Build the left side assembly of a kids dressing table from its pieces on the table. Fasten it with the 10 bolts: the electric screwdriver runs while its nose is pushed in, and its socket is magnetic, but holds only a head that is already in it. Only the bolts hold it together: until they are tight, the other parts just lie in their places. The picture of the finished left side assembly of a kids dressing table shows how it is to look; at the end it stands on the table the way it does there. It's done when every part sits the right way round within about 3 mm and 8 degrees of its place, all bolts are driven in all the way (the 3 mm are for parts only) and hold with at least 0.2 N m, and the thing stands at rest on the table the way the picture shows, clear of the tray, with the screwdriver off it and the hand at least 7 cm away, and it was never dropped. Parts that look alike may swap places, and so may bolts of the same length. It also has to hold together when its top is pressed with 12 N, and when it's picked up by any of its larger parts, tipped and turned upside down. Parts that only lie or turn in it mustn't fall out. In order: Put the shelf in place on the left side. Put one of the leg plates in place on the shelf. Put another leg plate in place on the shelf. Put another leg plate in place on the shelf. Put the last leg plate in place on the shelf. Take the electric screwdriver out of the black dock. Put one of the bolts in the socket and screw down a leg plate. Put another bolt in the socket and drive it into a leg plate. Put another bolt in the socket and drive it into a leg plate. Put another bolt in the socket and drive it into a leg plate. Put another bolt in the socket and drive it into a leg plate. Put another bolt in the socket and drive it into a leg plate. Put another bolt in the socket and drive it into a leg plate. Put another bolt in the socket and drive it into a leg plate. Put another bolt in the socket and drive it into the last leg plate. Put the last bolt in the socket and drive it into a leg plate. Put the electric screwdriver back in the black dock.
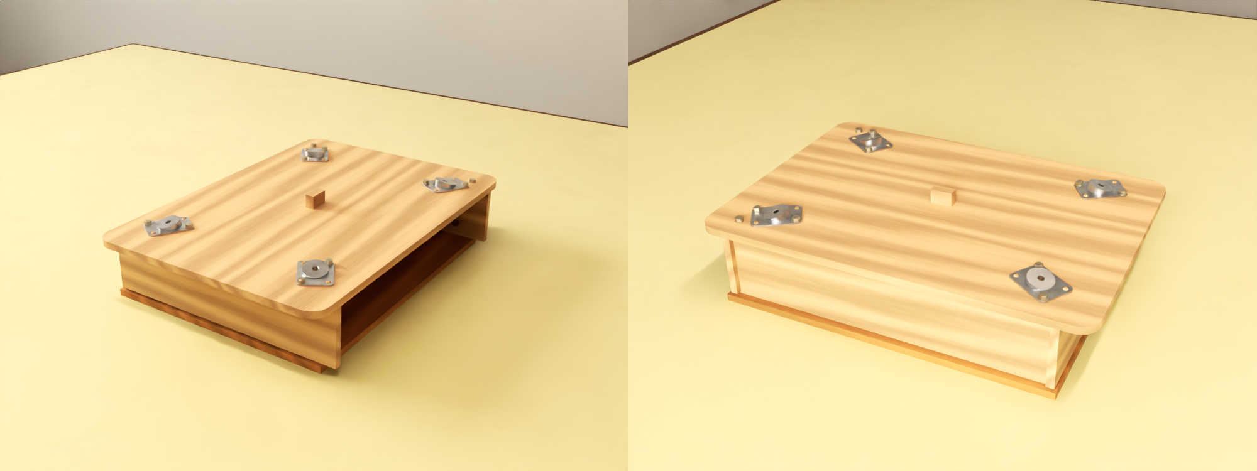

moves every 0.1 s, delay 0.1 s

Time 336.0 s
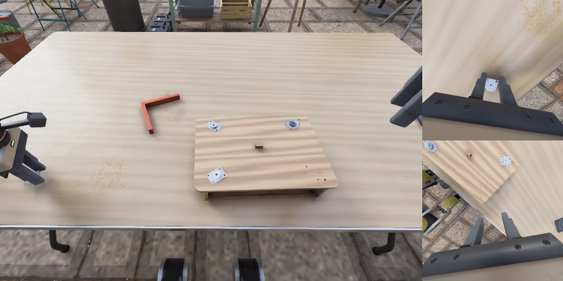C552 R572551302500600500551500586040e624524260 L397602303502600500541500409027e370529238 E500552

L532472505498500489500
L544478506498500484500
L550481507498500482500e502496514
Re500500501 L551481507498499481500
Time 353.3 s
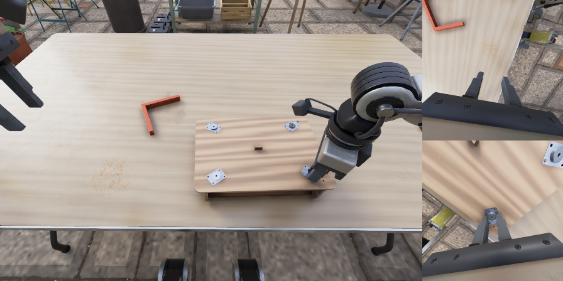C552 R557595299502600498552501585018e620531269 L427554301500600500500500400041e375513254 E500552

R500501498
R501501498
R502500500
hold
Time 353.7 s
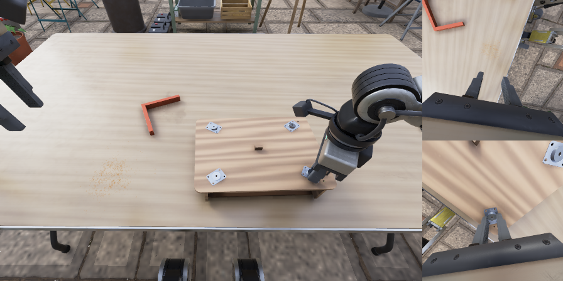C552 R557595298501600498552501585018e621531268 L427554301501600500500500400041e375513254 E500552

R501500502
R500500502
R499501501
hold
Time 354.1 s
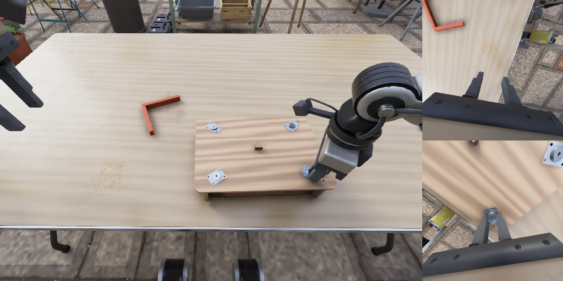C552 R557595299501600498552501585018e620531268 L427554301501600500500500400041e375513254 E500552

R500501500
hold
hold
hold
R500501500
hold
R500501500
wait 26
R500501500500500500518
hold
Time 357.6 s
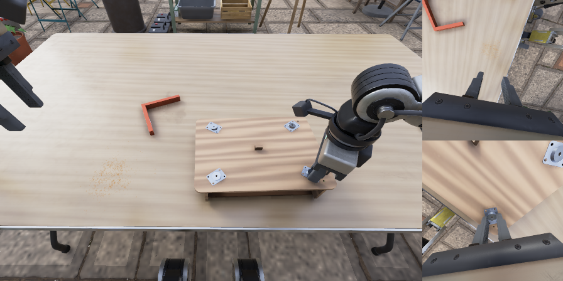C552 R557595299502600498552501585018e620531268 L427554301501600500500500400041e375513254 E500552

hold
R500500500
R500499500
R500494500
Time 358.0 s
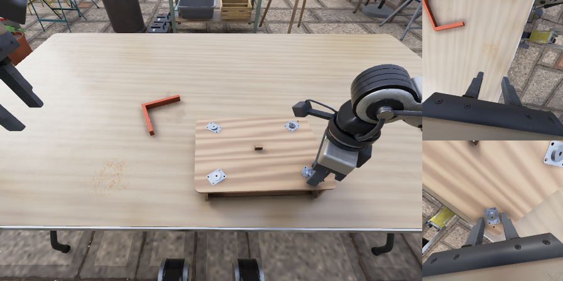C552 R557595299502600498552501585036e620531268 L427554301501600500500500400041e375513254 E500552

R500487500
R500482500
R500480500
R500483500
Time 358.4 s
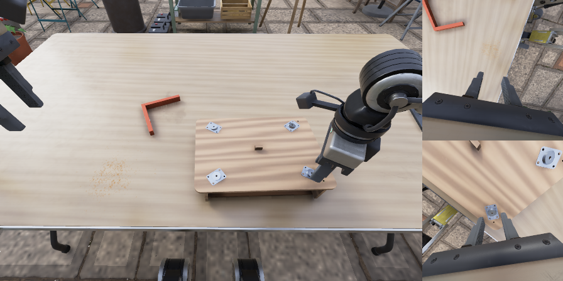C552 R557589299502600498552501585036e621530268 L427554301501600500500500400041e375513254 E500552

R500486500
R500491500
hold
hold
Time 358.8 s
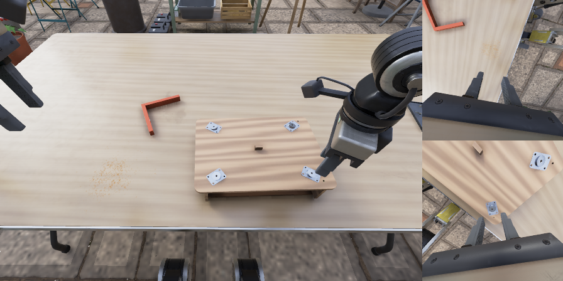C552 R557584299501600498552501585036e621528267 L427554301501600500500500400041e375513254 E500552

hold
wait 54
R499500500 L499500500 B502500505
R495500503500498500500 L495500496500498500500 B509500519
R489500508500496500500 L488500490500496500500 B517501537
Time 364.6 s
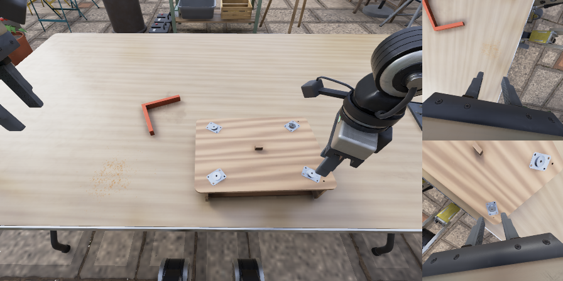C552 R556584299501600498552501586036e619528271 L427554301500600501501501400041e374513253 E500552

R484500512500494500500 L484501486500494500500 B522501548
R485500510500494500500 L486501487500495500500 B523501549
L494500493 B518500540
R504500498500501500500 L503500503499501500500 B510500522
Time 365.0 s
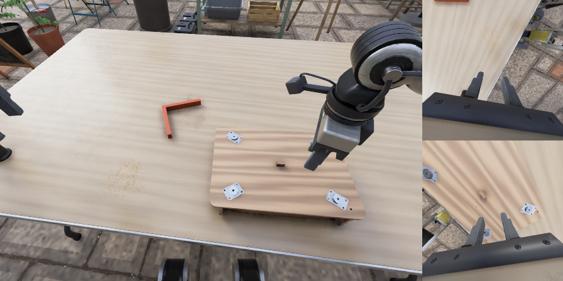C552 R551584302502600498545501589036e617528274 L422554296501600501508501400041e372517247 E500552

R513500491500505500500 L512499510499504501500
R516500488500506500500 L516499514500506501500
R512500491500505500500 L513500512500505500500
R505500496 L506500506
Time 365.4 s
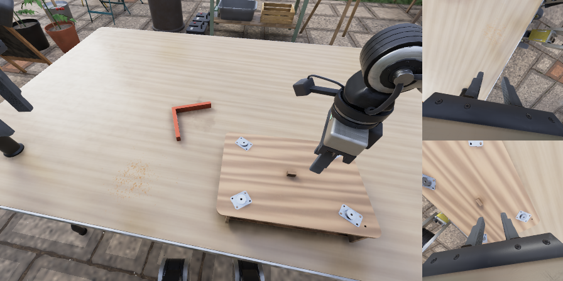C552 R555584300502600498550501587036e619528270 L425554300500600500503500400041e374514252 E500552

R502500499 L501500502
hold
hold
L501500500
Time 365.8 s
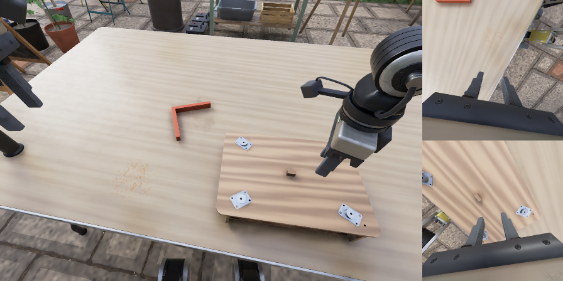C552 R557584299502600498552501586036e621528268 L427554301500600500501500400041e375513254 E500552

hold
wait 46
R500499500 L500499500
R500491500 L499491500
R500481500500500500504 L497483501500498500505
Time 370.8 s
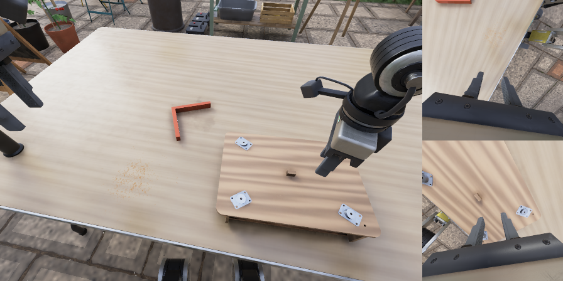C552 R557584299502600498552501586036e621528268 L427553301500600500501500400041e375513254 E500552

R506471501 L485485505500492500500
R513465503 L471492510500485500500
R519463505501500501500 L462497513500480500500
R524464506 L457500515500478500505
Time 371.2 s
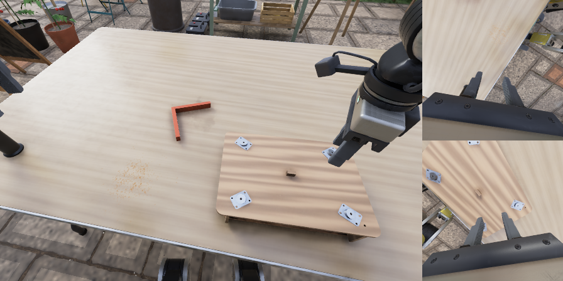C552 R559572299502600498552501586040e622524266 L421548304500600500513500401046e374513253 E500552

R524467506501500501500 L456501515500477501500
R520470505 L455501515500477501500
R515478504 L455500515500476501500
R510486503 L455500516500477501500
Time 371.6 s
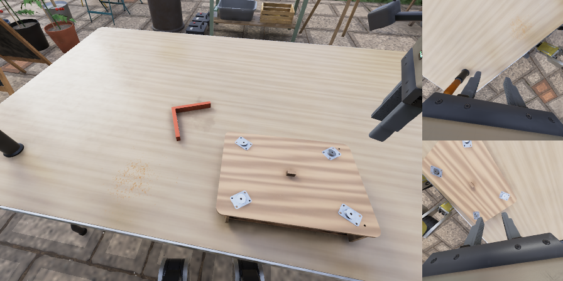C552 R569557302500600500551500586040e624522259 L401548310500600500546500411051e372517249 E500552

R506493502 L455501516500477501500e501497501
L456502516500477500504
L457506515501477501500
L458512515501478501497
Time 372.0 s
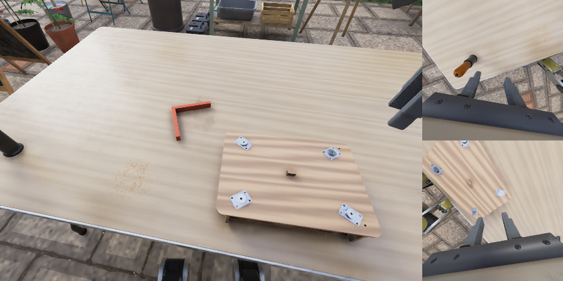C552 R572553302500600500551500586040e625521258 L382548317501600499574499433055e373516250 E500552

L462515514500480501500
L467516513500483501500
R500500500 L476513509501488501500
L484509506501492501500
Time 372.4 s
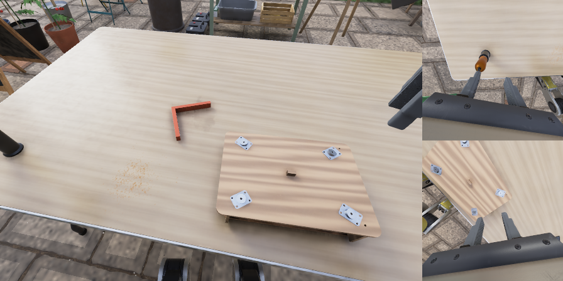C552 R572553302500600500551500586040e625521258 L365554323500600499591499458052e374516254 E500552

L492504504500496501500
hold
hold
hold
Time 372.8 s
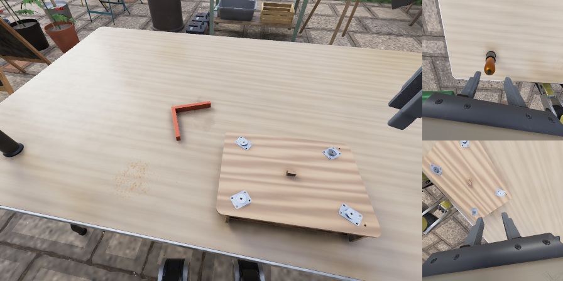C552 R572553302500600500551500586040e625521258 L361556325500600500594500465052e375516256 E500552

hold
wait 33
L499502500500499500503
L496507503
L494513505500500500496
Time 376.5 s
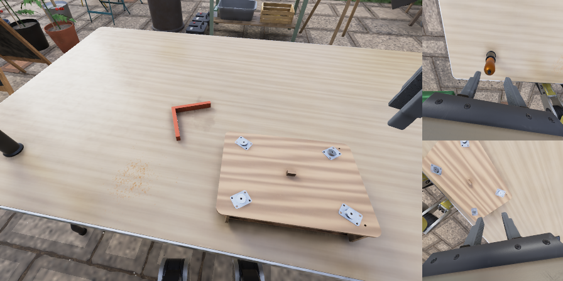C552 R572553302500600500551500586040e625521258 L360557325499600500594500466052e375516256 E500552

L496518504
L499521501500500500495
L500523500501500500505
L500523500
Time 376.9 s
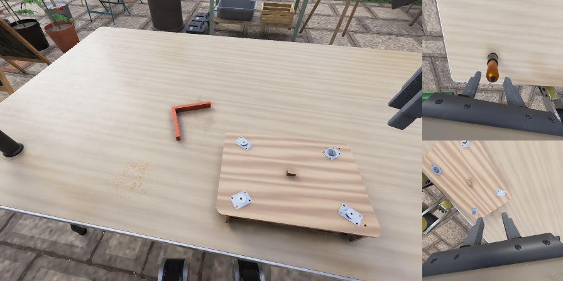C552 R572553302500600500551500586040e625521258 L359564326499600499594500466047e375518257 E500552

L500523499e499503498
Re501497498 L500522499500500500497
L500518500e499503500
L500516500
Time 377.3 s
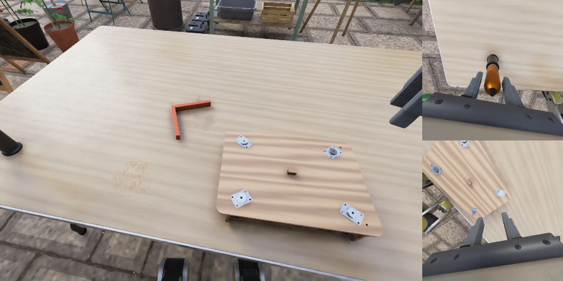C552 R572552302500600500551500586040e625521258 L359573326499600500594501466044e374519255 E500552

L500510500
hold
hold
L500500500500500500460
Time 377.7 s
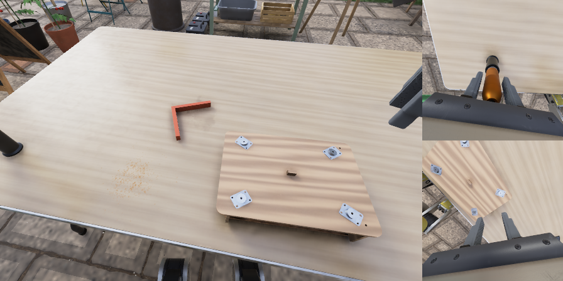C552 R572552302500600500551500586040e625520258 L359578326499600500594501466044e374520255 E500552

L500500500500500500460
L500500500500500499470
hold
hold
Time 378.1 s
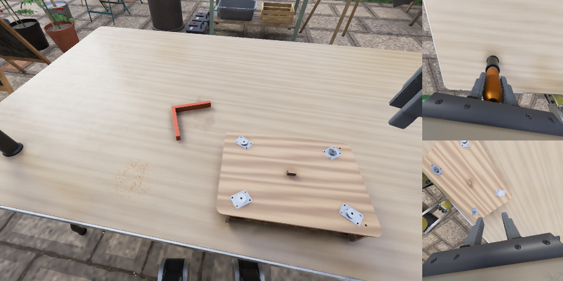C552 R572552302500600500551500586040e625520258 L359578326500600500594500466030e374520255 E500552

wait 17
L501498500
L501489500
L501478500500500500500
L500470500
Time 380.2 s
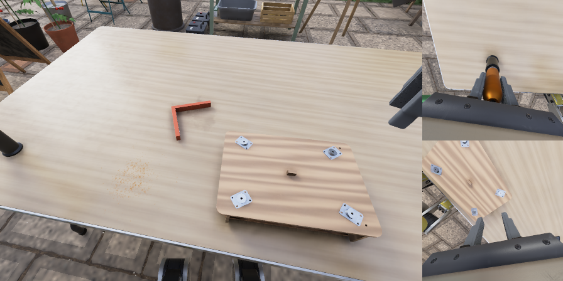C552 R572552302500600500551500586040e625520258 L359576326500600500594500466030e374520255 E500552

L500467500
L500467500
L500467500
L500468500
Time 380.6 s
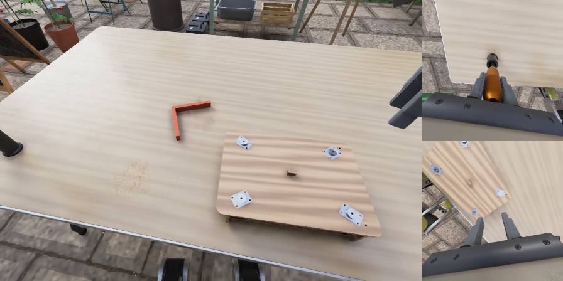C552 R572552302500600500551500586040e625520258 L359561326500600500594500466030e375516256 E500552

L500469501
L499475500
L500482500
L500490500
